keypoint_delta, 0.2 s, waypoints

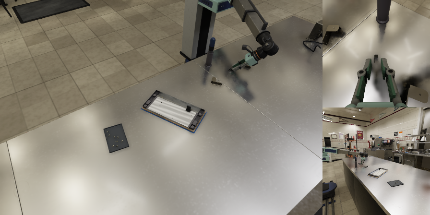R 473 856 1112, -66 73 16, 24 0 97, 23. Base. Camera 1647, -1 74 67, 100 1 0

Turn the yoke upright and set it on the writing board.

R492508501500500500500500500 B500500500
